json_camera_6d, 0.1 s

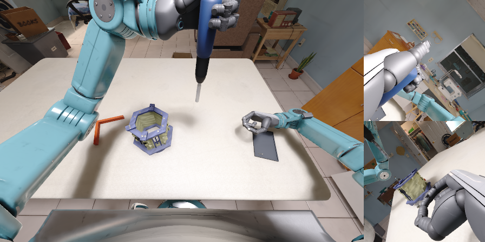R 257 38 477, -74 61 -28, -67 -63 39, 0, tips 18 40 106, 19 52 108, 7 45 63. L 78 -145 176, 63 63 -45, -78 50 -38, 0, tips 66 -94 80, 21 -46 80, 5 -45 79. Base. Head 0 55. Camera 524, 0 -57 -82
{"right": {"position": [0.257, 0.038, 0.477], "rotation": [-0.065, -0.477, -0.876, -0.672, -0.628, 0.392], "gripper": 0.000, "thumb": [0.018, 0.040, 0.106], "index": [0.019, 0.052, 0.108], "middle": [0.007, 0.045, 0.063]}, "left": {"position": [0.078, -0.145, 0.176], "rotation": [0.013, -0.595, -0.804, -0.776, 0.501, -0.383], "gripper": 0.000, "thumb": [0.066, -0.094, 0.080], "index": [0.021, -0.046, 0.080], "middle": [0.005, -0.045, 0.079]}, "base": [0.000, 0.000, 0.000], "head": [0.002, 0.961]}

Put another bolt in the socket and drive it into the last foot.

{"right": {"position": [0.242, 0.030, 0.468], "rotation": [0.042, -0.557, -0.829, -0.479, -0.739, 0.473], "gripper": 0.000, "thumb": [0.018, 0.043, 0.105], "index": [0.020, 0.049, 0.106], "middle": [0.007, 0.045, 0.062]}, "left": {"position": [0.078, -0.145, 0.176], "rotation": [0.017, -0.590, -0.807, -0.776, 0.501, -0.383], "gripper": 0.000, "thumb": [0.064, -0.096, 0.080], "index": [0.022, -0.046, 0.076], "middle": [0.005, -0.046, 0.075]}, "base": [0.000, 0.000, 0.000], "head": [0.002, 0.961]}
